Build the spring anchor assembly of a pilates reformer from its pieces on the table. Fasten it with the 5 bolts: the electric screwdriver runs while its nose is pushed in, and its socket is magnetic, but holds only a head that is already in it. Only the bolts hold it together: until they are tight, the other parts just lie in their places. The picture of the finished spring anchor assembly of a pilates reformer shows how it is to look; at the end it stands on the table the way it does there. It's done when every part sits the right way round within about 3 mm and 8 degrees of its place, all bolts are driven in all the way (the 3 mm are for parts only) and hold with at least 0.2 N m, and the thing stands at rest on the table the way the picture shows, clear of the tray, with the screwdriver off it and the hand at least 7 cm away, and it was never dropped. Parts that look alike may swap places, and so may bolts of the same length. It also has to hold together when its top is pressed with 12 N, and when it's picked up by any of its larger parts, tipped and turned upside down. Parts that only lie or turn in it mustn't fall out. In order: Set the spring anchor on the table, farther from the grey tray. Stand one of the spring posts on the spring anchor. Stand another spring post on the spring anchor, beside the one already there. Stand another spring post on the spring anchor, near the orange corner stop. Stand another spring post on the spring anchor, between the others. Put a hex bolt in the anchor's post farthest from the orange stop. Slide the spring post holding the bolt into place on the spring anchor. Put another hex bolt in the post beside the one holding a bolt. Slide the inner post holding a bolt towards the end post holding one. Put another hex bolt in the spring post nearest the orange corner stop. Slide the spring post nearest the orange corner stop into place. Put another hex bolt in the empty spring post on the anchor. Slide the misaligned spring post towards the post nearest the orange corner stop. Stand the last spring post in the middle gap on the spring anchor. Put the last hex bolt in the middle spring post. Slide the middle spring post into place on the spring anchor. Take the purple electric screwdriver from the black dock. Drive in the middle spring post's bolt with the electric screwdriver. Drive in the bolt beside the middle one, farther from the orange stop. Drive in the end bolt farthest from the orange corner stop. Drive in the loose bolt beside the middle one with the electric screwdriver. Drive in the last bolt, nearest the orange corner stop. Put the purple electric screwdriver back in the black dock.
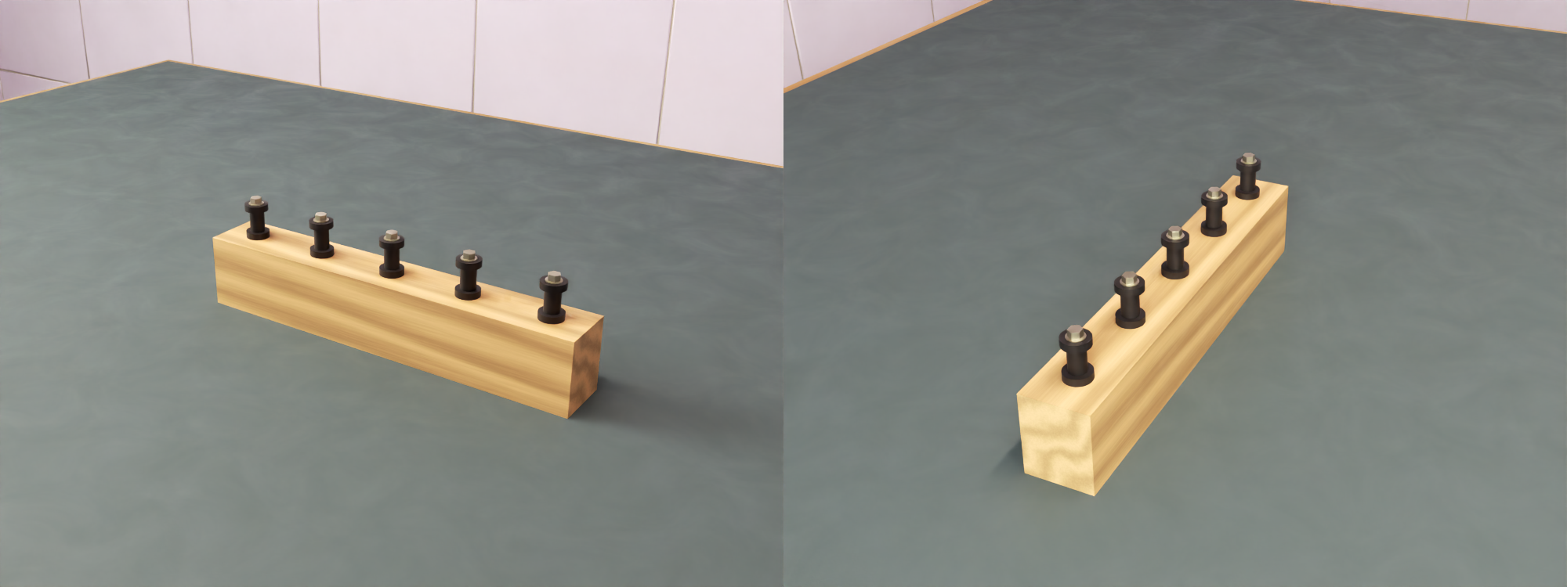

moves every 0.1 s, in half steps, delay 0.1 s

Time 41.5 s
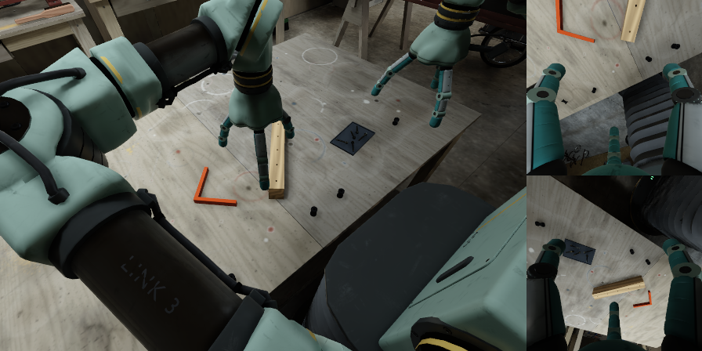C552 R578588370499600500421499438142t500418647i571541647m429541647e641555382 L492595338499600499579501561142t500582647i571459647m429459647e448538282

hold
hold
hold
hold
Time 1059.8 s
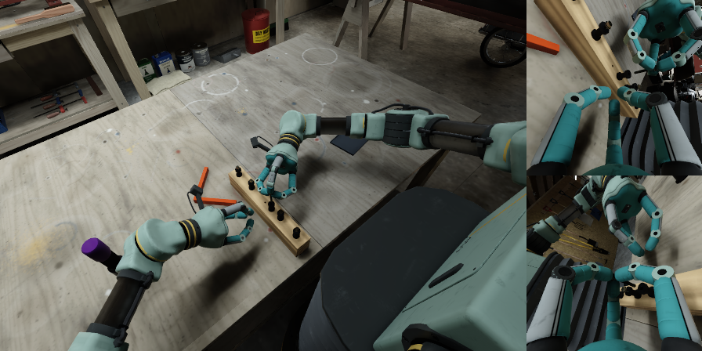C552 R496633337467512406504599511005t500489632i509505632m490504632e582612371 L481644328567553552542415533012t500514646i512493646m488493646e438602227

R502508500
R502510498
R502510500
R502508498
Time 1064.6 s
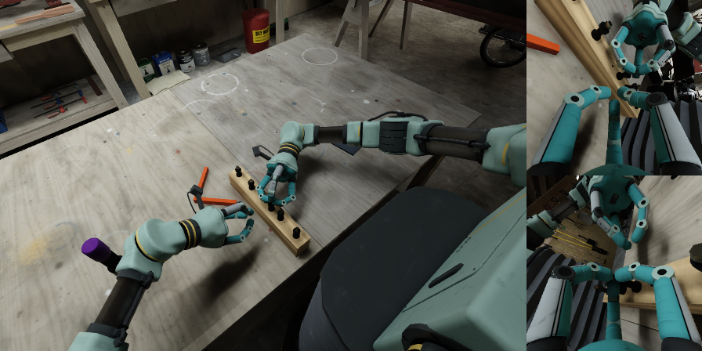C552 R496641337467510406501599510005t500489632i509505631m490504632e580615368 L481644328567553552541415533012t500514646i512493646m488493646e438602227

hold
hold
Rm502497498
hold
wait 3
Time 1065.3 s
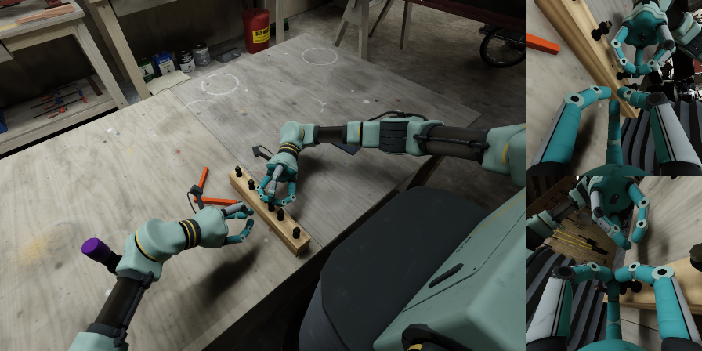C552 R496641337467510406501599511005t500489632i509505631m490504632e580615368 L481644328567553552541415533012t500514646i512493646m488493646e438602227

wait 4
Rt500503498i498498499m502498499
Rt500501499i499499499m501499499
Rt500499500i501500500m499500500
Rt500498500i502501500m498501500
Rt500497500i503502500m497502500
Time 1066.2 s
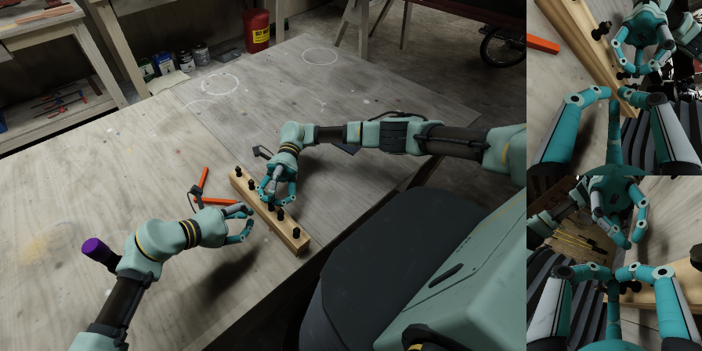C552 R496641337467510406501599511007t500487632i510505632m490505632e580615368 L481644328567553552541415533012t500514646i512493646m488493646e438602227

Rt500496500i504502500m496502500
Rt500490500i510506500m491506500
hold
Ri507504501
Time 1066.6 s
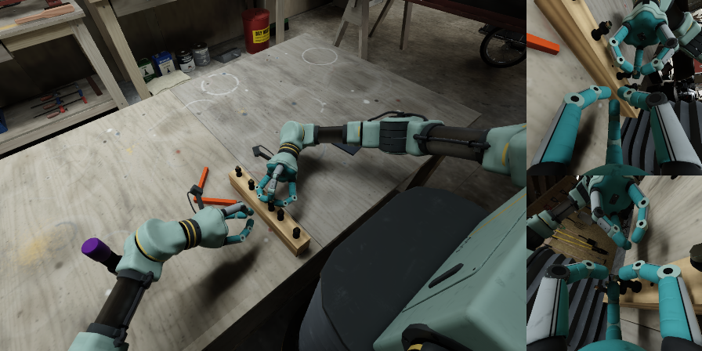C552 R496641337467510406501599511021t500480633i516509632m484508632e580615368 L481644328567553552541415533012t500514646i512493646m488493646e438602227

hold
Rt500499500m499501500
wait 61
R502496500502500500500
R502496500508500498500
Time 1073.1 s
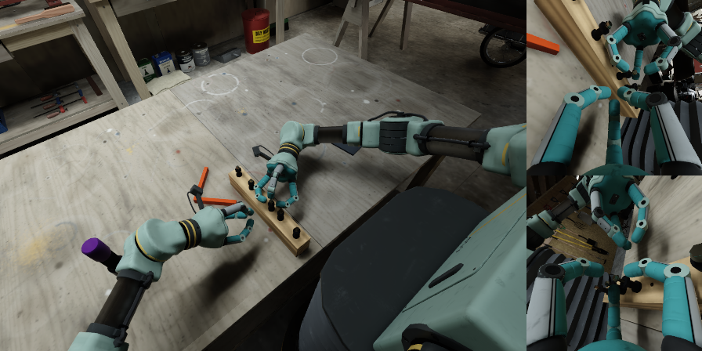C552 R496641337467510406501599511031t500476632i520512633m480511632e580615368 L481644328567553552541415533012t500514646i512493646m488493646e438602227

R504494500518500495500
R504492498534500489500
R504490498549500482500
R504488498561502474500
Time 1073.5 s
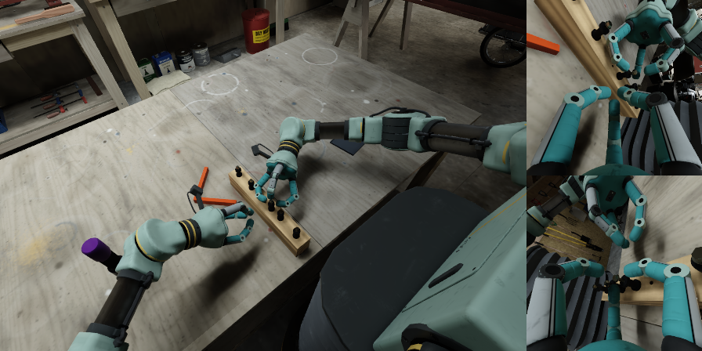C552 R496641337467521408504598521031t500476632i520512633m480511632e581614370 L481644328567553552541415533012t500514646i512493646m488493646e438602227

R502486498567504468500
R502486498569510460500
R502486498566516454500
R502486498562526450500
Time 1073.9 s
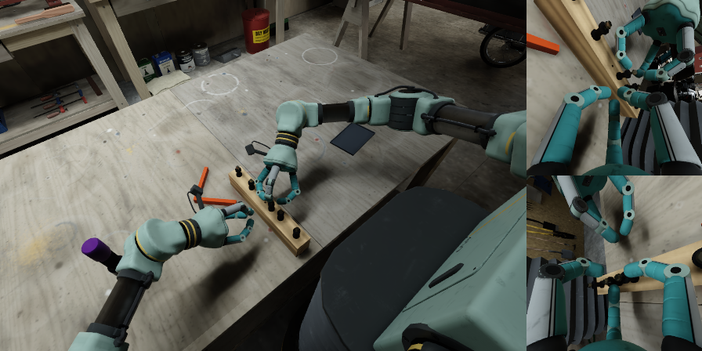C552 R497641337473556422521583552031t500476632i521512633m480511632e583603377 L481644328567553552541415533012t500514646i512493646m488493646e438602227

R502488498556536446500
R502490498546548444500
R502492498536562443500
R502492498530572445500
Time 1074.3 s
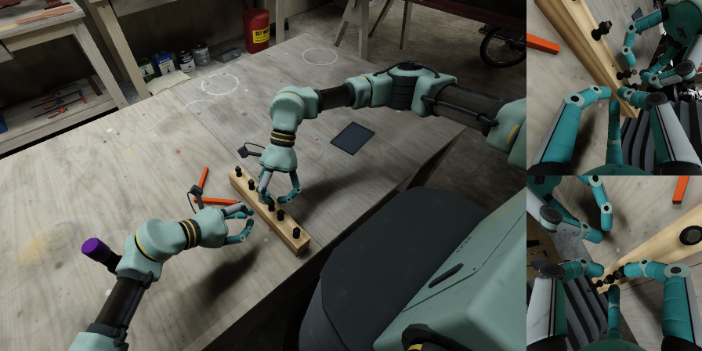C552 R497640337481582446552555565031t500476632i521512633m480511632e579590381 L481644328567553552541415533012t500514646i512493646m488493646e438602227

R502494500526580447500e458462491
R502494498524586449500
R504494498524590453500
R504496498527592459500
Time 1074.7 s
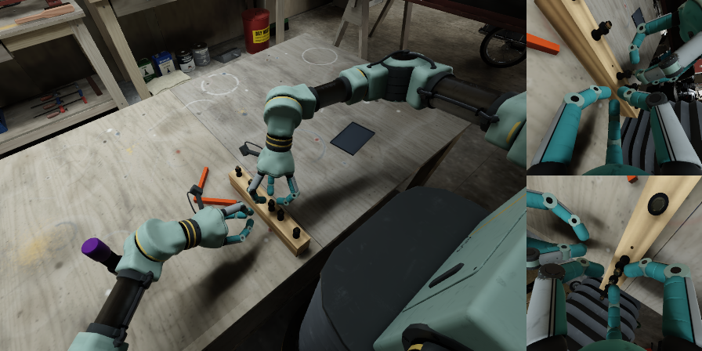C552 R496640338487593464587528541031t500476632i521512633m480511632e572582380 L481644328567553552541415533012t500514646i512493646m488493646e438602227

R504496498527592463500
R502498498527594469500
R504500498527596471500t500501500i499500500m501500500
R502504498527594477500
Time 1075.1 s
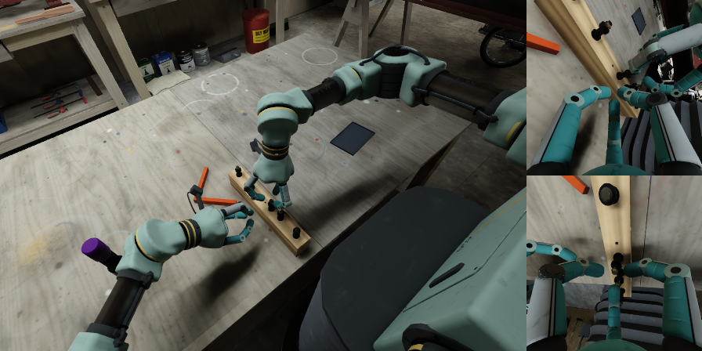C552 R497640338493598482600506497031t500476632i521512633m480511632e566578378 L481644328567553552541415533012t500514646i512493646m488493646e438602227

R502510498525590481500
R500520498522574487500
R500530498516554493500
R500540500510532496500
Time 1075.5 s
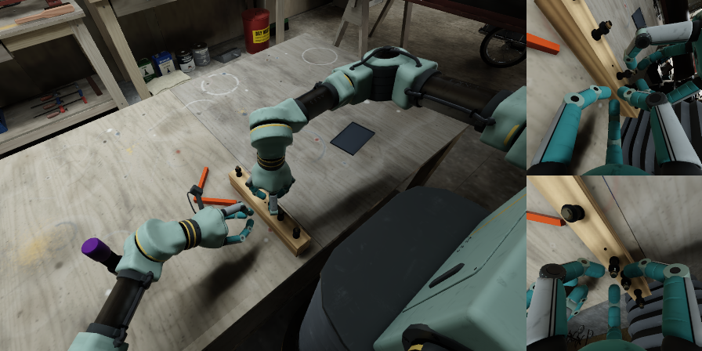C552 R497643338499600497589500454030t500477632i520512633m480511632e560577375 L481644328567553552541415533012t500514646i512493646m488493646e438602227

R502544500
R504538500
R504528500
R504516500
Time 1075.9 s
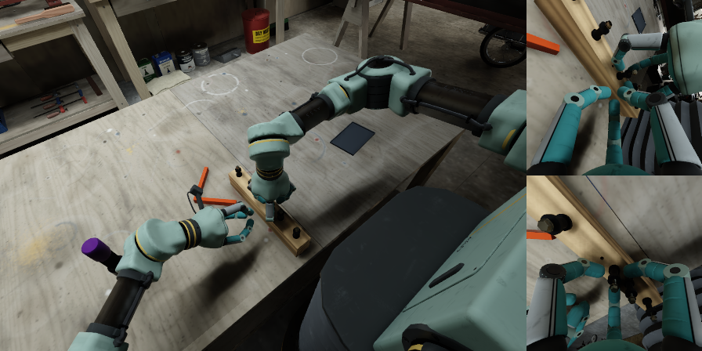C552 R497649339500600500584500445030t500477632i520512633m481511632e558581373 L481644328567553552541415533012t500514646i512493646m488493646e438602227

hold
hold
hold
hold
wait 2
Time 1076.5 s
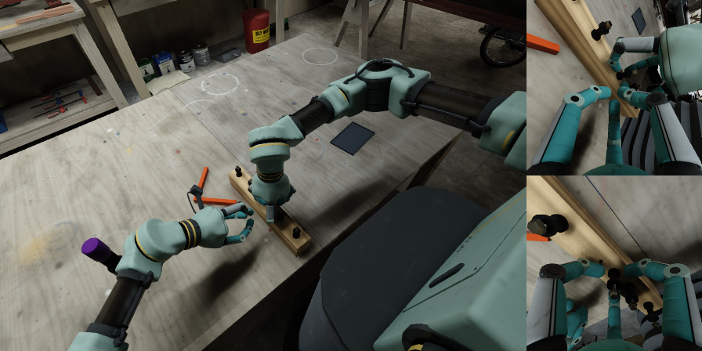C552 R497651339500600500584500445030t500477632i520512633m481511632e558582372 L481644328567553552541415533012t500514646i512493646m488493646e438602227

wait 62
Rt500501500i499499500m501499500
Rt500505500i496497500m504498500
hold
Rt500504500i496498500m504498500
Rt500503500i496498500m504498500
Rt500503500i496498500m504498500
